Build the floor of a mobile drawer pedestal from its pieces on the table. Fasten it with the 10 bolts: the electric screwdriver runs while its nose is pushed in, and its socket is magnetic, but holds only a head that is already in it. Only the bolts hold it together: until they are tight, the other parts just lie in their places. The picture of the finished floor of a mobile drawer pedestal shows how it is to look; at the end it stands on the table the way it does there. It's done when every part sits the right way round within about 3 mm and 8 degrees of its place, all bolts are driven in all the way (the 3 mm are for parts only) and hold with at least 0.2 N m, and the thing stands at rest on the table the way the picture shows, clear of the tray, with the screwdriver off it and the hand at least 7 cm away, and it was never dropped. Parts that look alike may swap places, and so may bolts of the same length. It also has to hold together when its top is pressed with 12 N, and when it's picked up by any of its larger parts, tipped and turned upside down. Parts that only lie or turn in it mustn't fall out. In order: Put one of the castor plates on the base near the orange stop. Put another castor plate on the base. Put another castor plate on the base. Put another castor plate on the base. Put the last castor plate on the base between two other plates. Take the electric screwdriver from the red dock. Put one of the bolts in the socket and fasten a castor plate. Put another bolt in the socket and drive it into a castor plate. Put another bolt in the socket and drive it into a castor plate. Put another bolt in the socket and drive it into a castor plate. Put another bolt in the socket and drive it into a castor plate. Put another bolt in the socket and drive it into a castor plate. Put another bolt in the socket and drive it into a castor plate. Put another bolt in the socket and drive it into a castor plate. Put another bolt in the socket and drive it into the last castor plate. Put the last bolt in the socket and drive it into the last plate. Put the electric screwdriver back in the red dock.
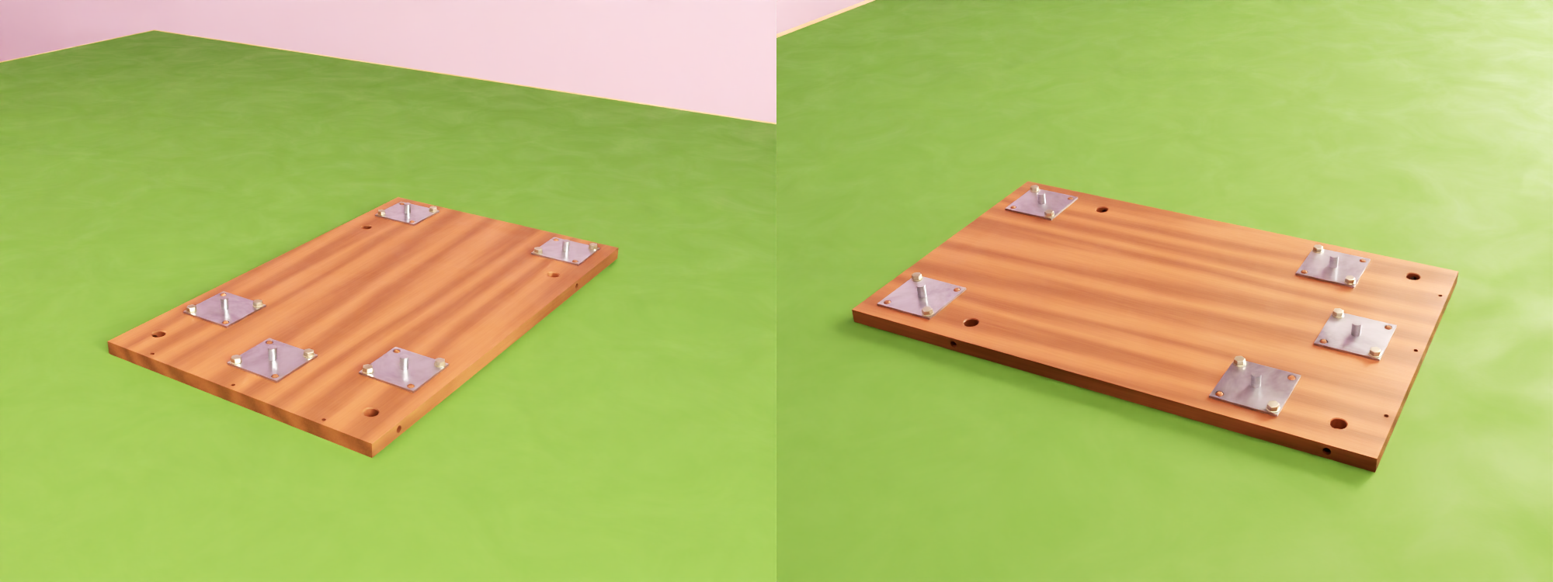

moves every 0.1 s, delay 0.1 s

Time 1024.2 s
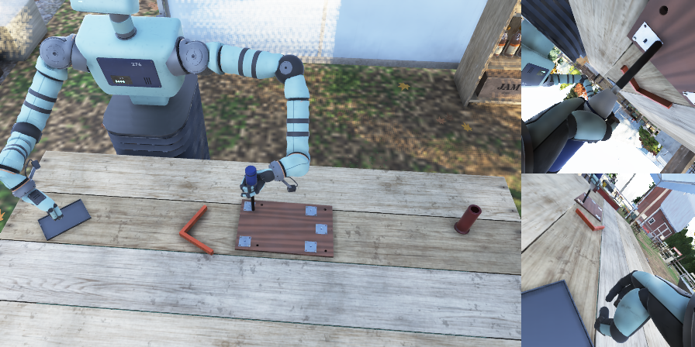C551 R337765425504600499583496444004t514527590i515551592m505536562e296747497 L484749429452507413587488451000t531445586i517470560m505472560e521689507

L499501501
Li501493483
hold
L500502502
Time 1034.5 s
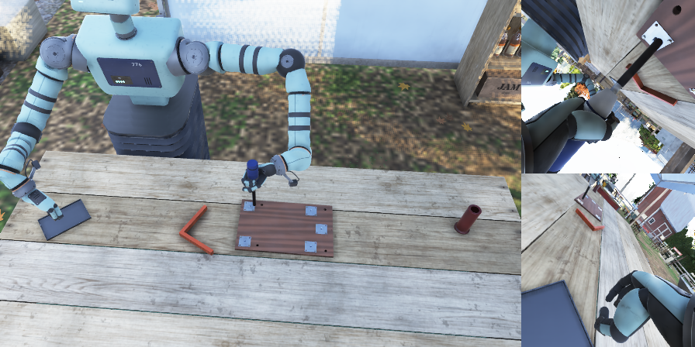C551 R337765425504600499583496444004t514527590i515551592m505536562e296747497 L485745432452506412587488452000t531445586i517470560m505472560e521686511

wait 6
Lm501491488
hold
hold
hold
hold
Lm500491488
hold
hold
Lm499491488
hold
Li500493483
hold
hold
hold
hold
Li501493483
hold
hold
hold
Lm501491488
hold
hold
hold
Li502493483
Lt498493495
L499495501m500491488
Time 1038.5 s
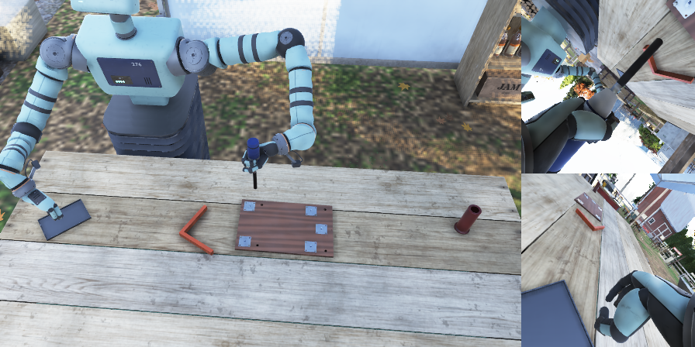C551 R337765425504600499583496444004t514527590i515551592m505536562e296747497 L486721432453506412587488452000t531445585i517470560m504472560e521674520

L498490501
hold
hold
Lt498492496
Lm500491488
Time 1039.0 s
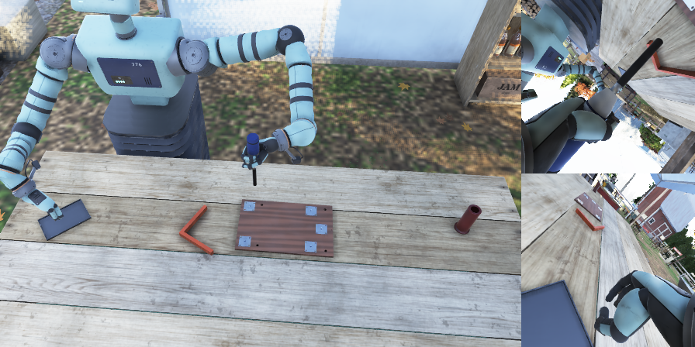C551 R337765425504600499583496444004t514527590i515551592m505536562e296747497 L486718432452506412587488452000t531445586i517470560m504472560e520672521

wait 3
B500503500
B500510500
B500519500
B500528500
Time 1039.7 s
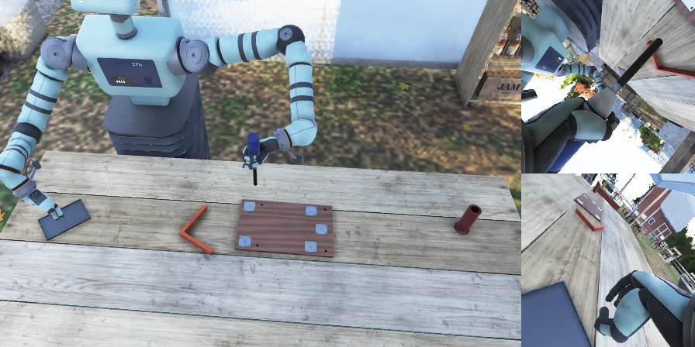C551 R338765425505600499583496444004t514527590i515551592m505536562e298747497 L487717432452506412587487452000t531446586i517470560m504472560e522672521

L505500501i500493484 B500537500
Lt498491494 B500545499
B500552499
B500557500
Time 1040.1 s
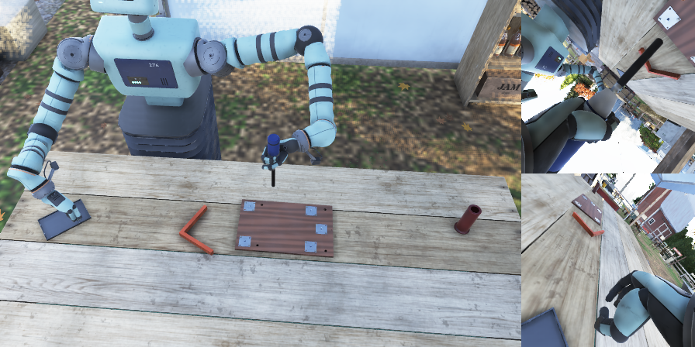C551 R354765423505600499583496444004t514527590i515551592m505536562e313747496 L503717430452506412587488452000t531445586i516470560m504472560e538672519

Lm501491488 B500562500
Lt497492494 B500565500
Li501493484 B500566499
B500567499
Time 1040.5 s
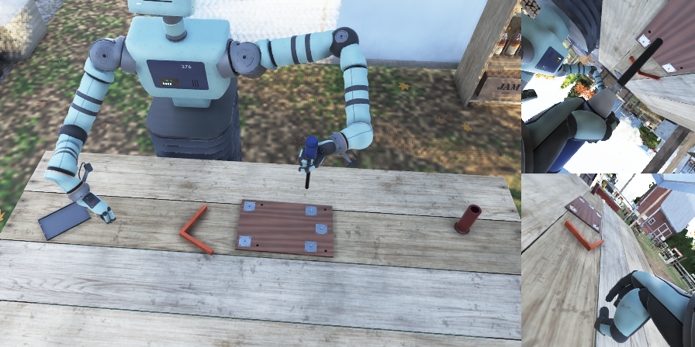C551 R381765421505600499583496444004t514527590i515551592m505536562e341747494 L531717428452506412587488452000t531445586i516470560m505472560e565672517

Lm500491488 B499566500
B499563500
B500559499
B500554499
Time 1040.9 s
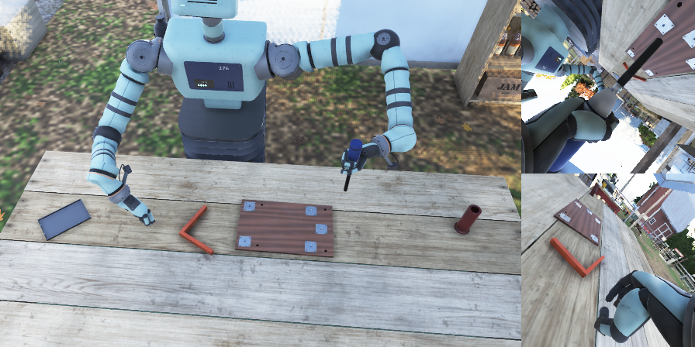C551 R414764419504600499583496444004t514527590i515551592m505536562e376747492 L564718426452506412587488452000t530445585i516470560m505472560e601672514

B500548500
B500540500
Lm499491488 B500532500
B500523500
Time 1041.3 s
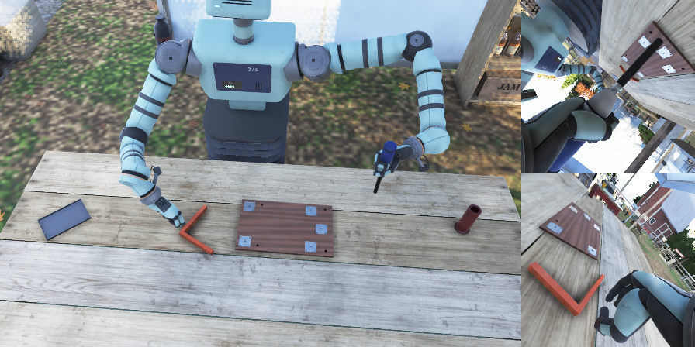C551 R432765418504600499583496444004t514527590i515551592m505536562e391747491 L582718424452506413587488451000t530445585i516470560m505472560e616672513

Lt498493496 B500513500
Li502493483
hold
hold
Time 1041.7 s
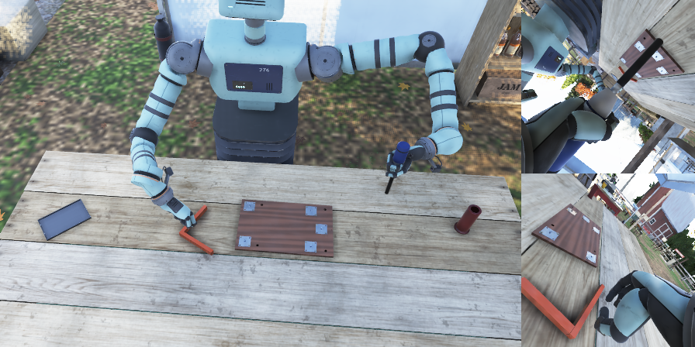C551 R439765417504600499583496444004t514527590i515551592m505536562e398747490 L588718424452506413587488451000t530445585i516470560m504472560e623672513

hold
Lm500491488
hold
hold
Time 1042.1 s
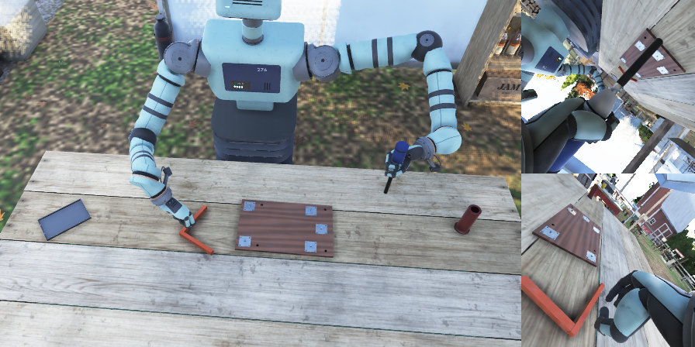C551 R438765417504600499583496444004t514527590i515551592m505536562e398747490 L588718424452506413587488452000t531445586i517470560m504472560e622672513

hold
hold
hold
hold
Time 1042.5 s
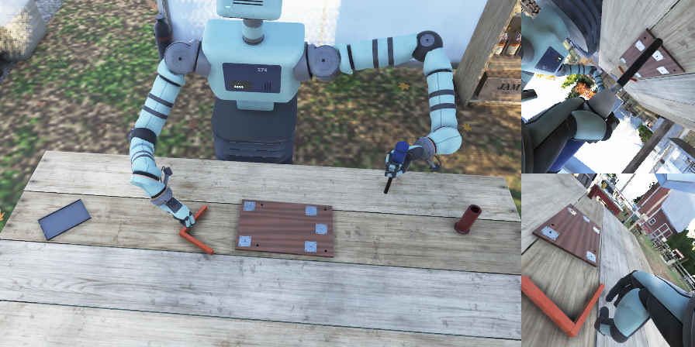C551 R438765417504600499583496444004t514527590i515551592m505536562e398747490 L588718424452506413587488452000t531445586i517470560m504472560e622672513

Li501493484
hold
Lm501491488
hold
hold
hold
hold
hold
Lm500491488
hold
hold
Lm499491487
hold
hold
hold
hold
hold
hold
hold
hold
hold
Li501493483m500491488
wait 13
Lm501491488
hold
hold
Lt498493495
hold
Lm500491488
hold
hold
Lm499491488
hold
hold
hold
hold
hold
hold
hold
hold
hold
hold
Lm500491488
hold
hold
hold
hold
hold
hold
hold
Lm501491488
Li501493484
hold
hold
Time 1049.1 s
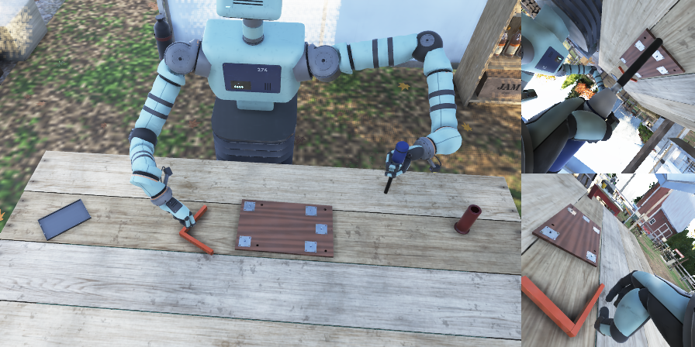C551 R438765417504600499583496444004t514527590i515551592m505536562e398747490 L588718424452506413587488452000t531445585i516470560m505472560e622672513

Lt498493496
hold
Lm500491488
L498499499
L496502494500498500500m499491488
L493507488500496500500t498492495
L491510482501495499500
L491512477501492499500e502517487
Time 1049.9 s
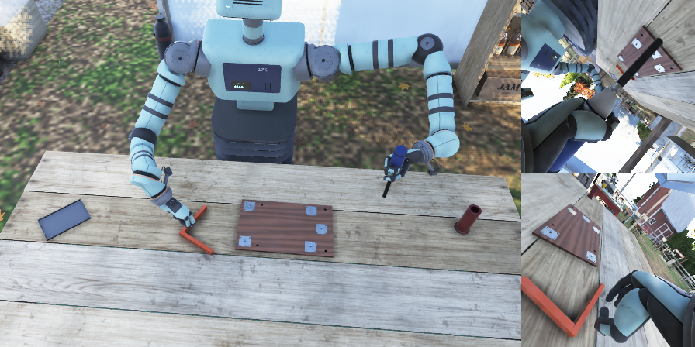C551 R438765417504600499583496444004t514527590i515551592m505536562e398747490 L586720420454505411588488454000t531445585i516470560m504472560e623674510

L492512474500489500500
L495511473500487500500e502523490
L498508472501484499500e503525494
Re501499499 L503506474501482499500e503526498
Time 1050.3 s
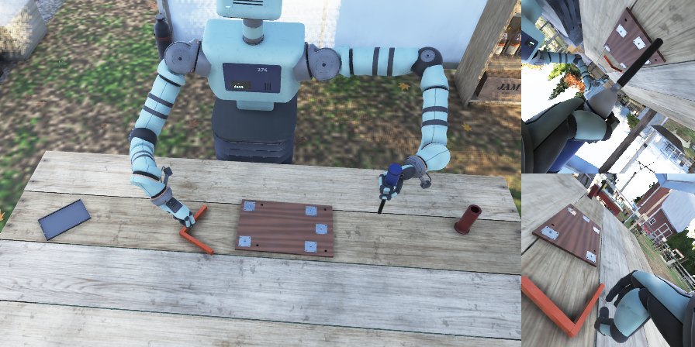C551 R438765417504600499583496444004t514527590i515551592m505536562e398747490 L584726408467505406594488467000t531445585i516470560m504472560e623683505

L509502477500480500500e503528502
L515502479500478500500e503532505
L524497481500474500500e502534509
L536494485501469500500e501536512
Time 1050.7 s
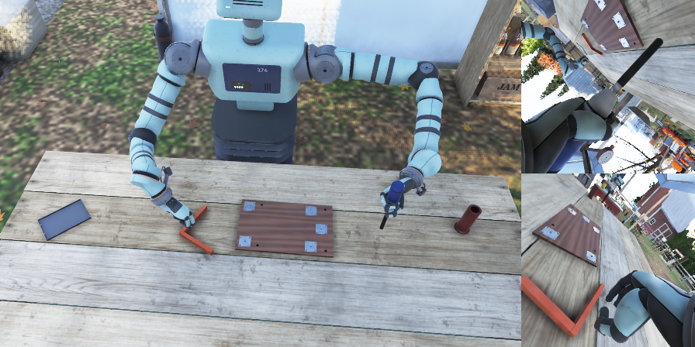C551 R438765417504600499583496444004t514527590i515551592m505536562e397747490 L588729395496506400599488495000t531445585i516470560m504472560e625695506

L551490493500464500500
L563489503499461500500
L570487514500461500500m501491488
L573487525500461500500e501512518
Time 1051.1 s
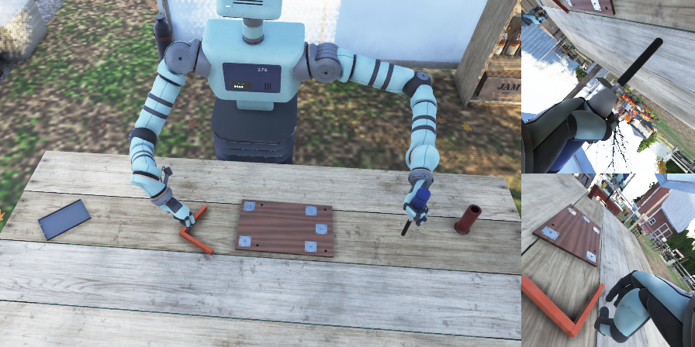C551 R438765417504600499583496444004t514527590i515551592m505536562e398746490 L612727391545506411589488544000t531445585i516470560m504472560e625708512

L573486535500461499500e501508519
L568485542499464499500e501504519
L560486546499468500500
L549487544500472500500t497493496e501501515
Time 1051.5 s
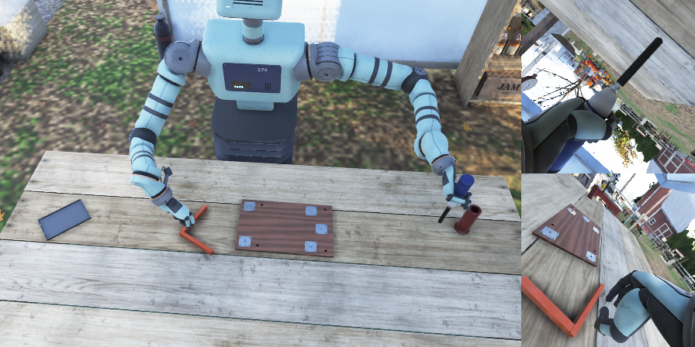C551 R438765417504600499583496444004t514527590i515551592m505536562e398746490 L646722405585506447553488584000t531444585i516470560m505472560e626710522

L537489537500478499500e500500511
L524491527500484499500t497494496m499491488
L513492517500490500500
hold
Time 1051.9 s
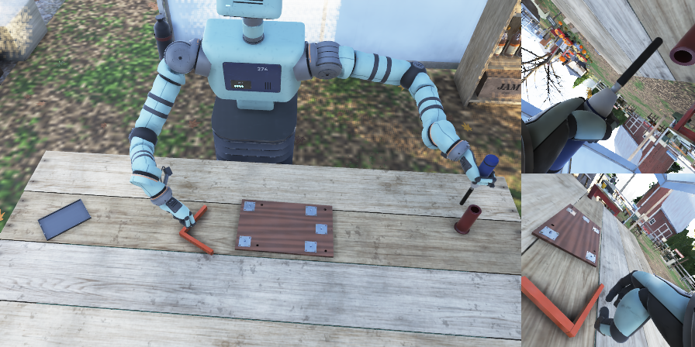C551 R438765417504600499583496444004t514527590i515551592m505536562e398746490 L665718422597505478522488597000t530445585i516470560m505472560e626710528

hold
hold
Lt498494497
hold
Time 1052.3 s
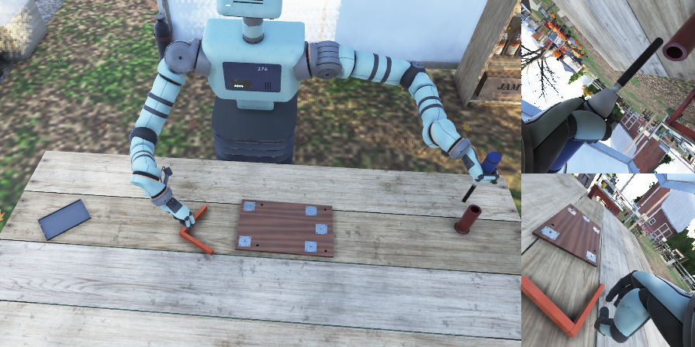C551 R438765417504600499583496444004t514527590i515551592m505536562e398746490 L666718423598505481520488597000t530444585i516470560m504472560e626711528

hold
L499497502499500501500t498494496
Lm500491488
hold
hold
Lt498495497
Li502493484
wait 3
L503498500
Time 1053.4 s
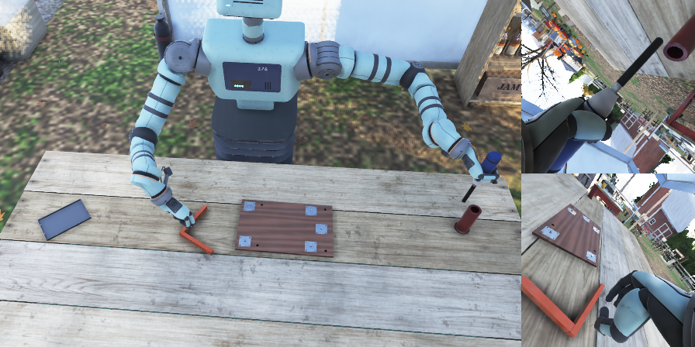C551 R438765417504600499583496444004t514527590i515551592m505536562e398746490 L666718423598506481520489597000t530445586i517470560m505472560e626711528

L509499499
L515500498499500500500e501496494
L520500496
L516502496
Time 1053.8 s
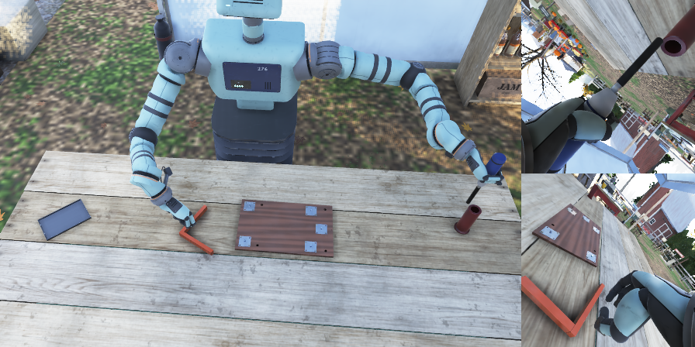C551 R438765417504600499583496444004t514527590i515551592m505536562e398746490 L670719422598505481520489597000t530445586i517470560m505472560e626710527

L508505499
L503507500
L500509501
L498514501t498495497
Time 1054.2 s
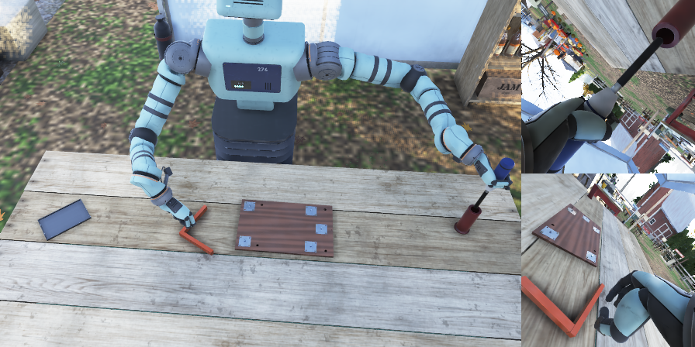C551 R438765417504600499583496444004t514527590i515551592m505536562e398746490 L676722420598505481520489597000t530445586i517470560m505472560e626712525

L498519501
L499524501i501493484
L499529501
L499529501
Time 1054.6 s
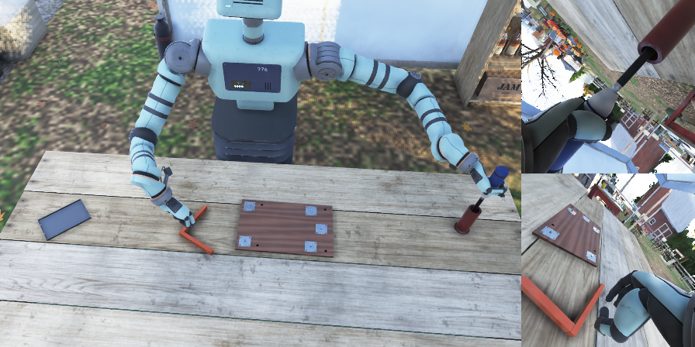C551 R438765417504600499583496444004t514527590i515551592m505536562e398746490 L676732420598505481520489597000t530445586i517470560m505472560e624719524

L498527502
L498521502
L499517503
L499511502
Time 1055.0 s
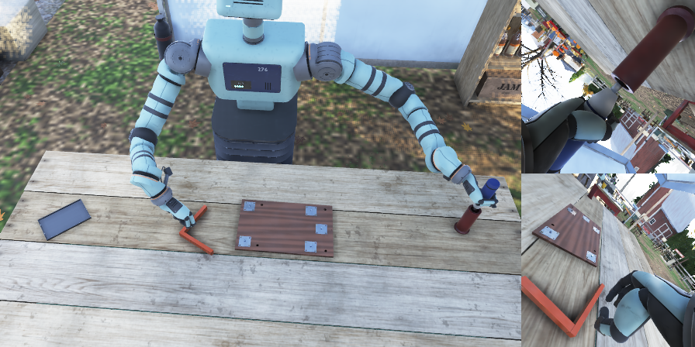C551 R438765417504600499583496444004t514527590i515551592m505536562e398746490 L676744420598505481520489597000t530445586i516470560m505472560e620728523

L499507501m501491488
L498504501
L498502501
Lm500491488
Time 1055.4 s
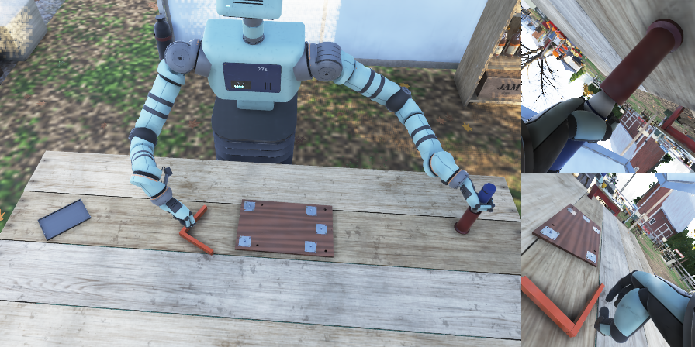C551 R438765417504600499583496444004t514527590i515551592m505536562e398746490 L676749420598505481520489597000t530445586i516470560m505472559e619732523

hold
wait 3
L498499502t499501500i500498498m500497496
Lt498508507i500502511m500499502
Lt498526517i501488535m499490525
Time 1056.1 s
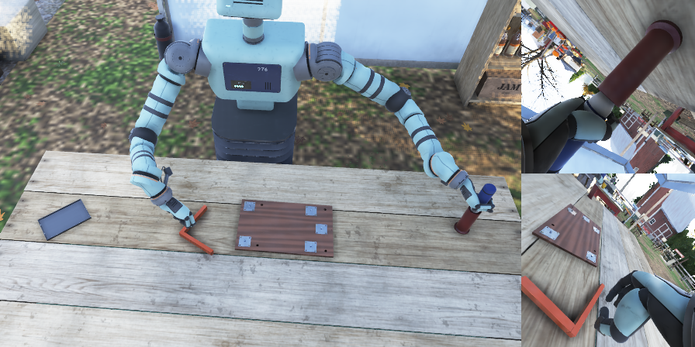C551 R438765417504600499583496444004t514527590i515551592m505536562e398746490 L676750420598505480520490597000t530446586i516470560m505472560e618732522

Lt489543519i503459544m499468540
Lt487549512i504442532m499442539
Lt487540503i500455511
Lt490526497i499478498m499473505
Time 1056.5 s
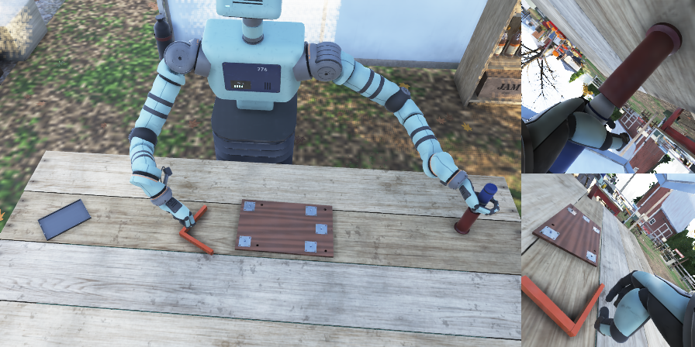C551 R438765417504600499583496444004t514527590i515551592m505536562e398746490 L675750420598506481520490597032t523485607i519436607m505444601e618732523

L499498501i498491498m500487499
hold
hold
L498498501
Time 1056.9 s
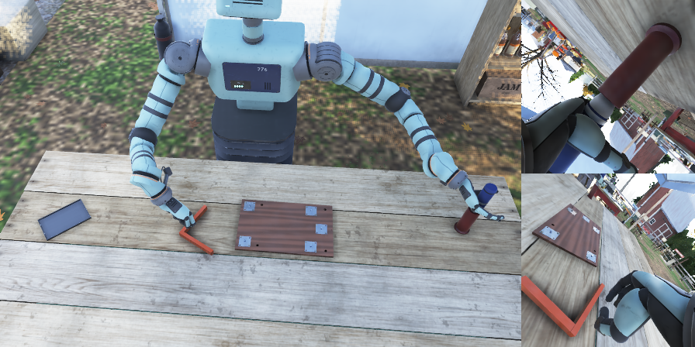C551 R438765417504600499583496444004t514527590i515551592m505536562e398746490 L675750420598506481520489597080t513510604i518412604m504412606e618732523

L495497502
L491497503
L487498504499500499500
L482498504e499504506
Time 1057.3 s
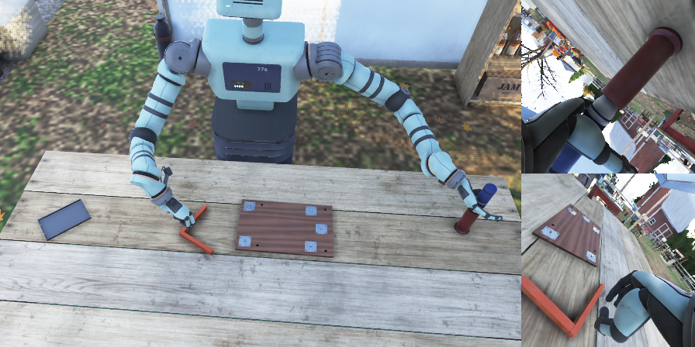C551 R438765417504600499583496444004t514527590i515551592m505536562e398746490 L673750420598506480520489597080t513511603i518411604m504411605e618733524

L475498505500500500500
L468498507
L462497508
L460498509
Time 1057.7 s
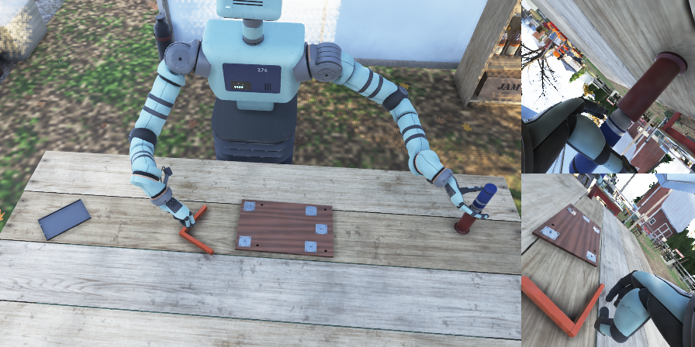C551 R438765417504600499583496444004t514527590i515551592m505536562e398747490 L663750423598505480520490597080t513511603i518411604m504411605e617735528

L460499509
L467500508
L478499506
L488498503
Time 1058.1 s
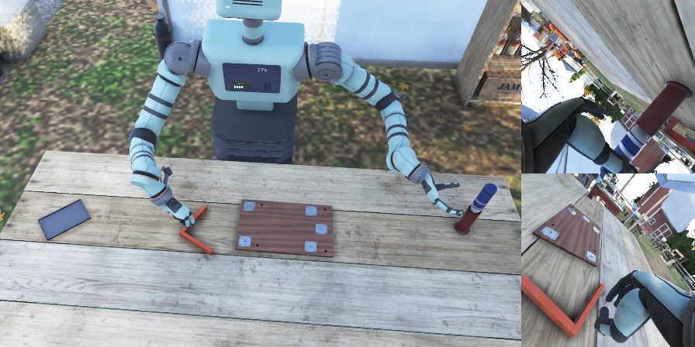C551 R438765417504600499583496444004t514527590i515551592m505536562e398747490 L645750427598505480520490597080t513511603i518411604m504411605e612742532

hold
hold
hold
hold
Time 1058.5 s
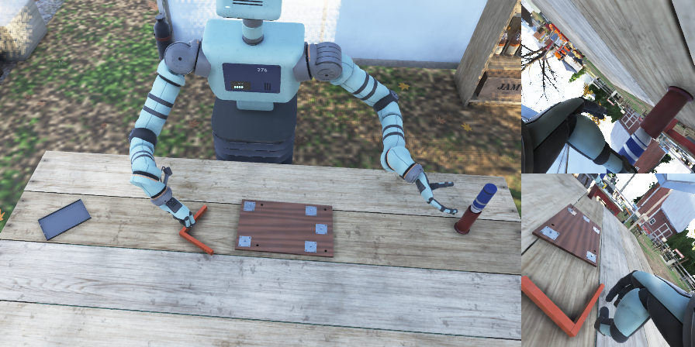C551 R438765417504600499583496444004t514527590i515551592m505536562e398747490 L644750427598505481520490597080t513511603i518411604m504411605e612743532

hold
hold
hold
hold
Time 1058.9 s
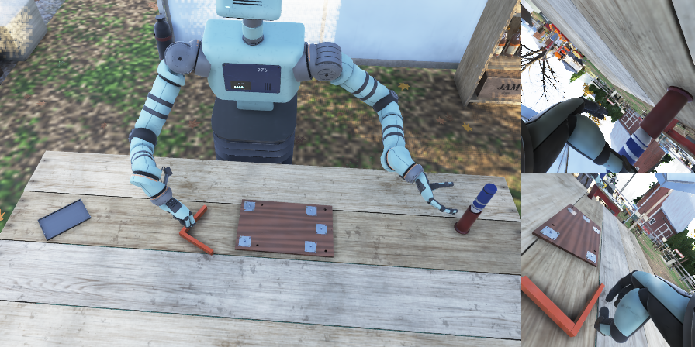C551 R438765417504600499583496444004t514527590i515551592m505536562e398747490 L644750427598505481520490597080t513511603i518411604m504411605e612743532

hold
hold
hold
hold
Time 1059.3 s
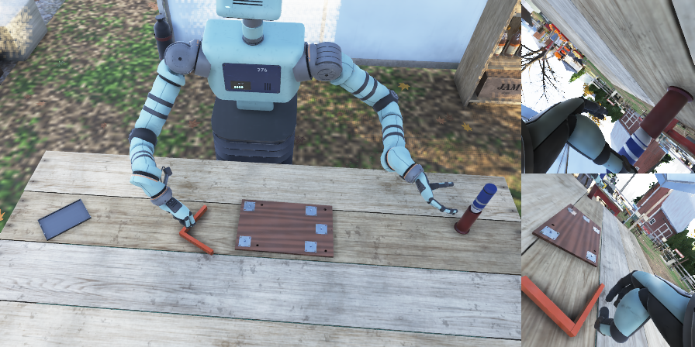C551 R438765417504600499583496444004t514527590i515551592m505536562e398747490 L644750427598505481520490597080t513511603i518411604m504411605e612743532

done
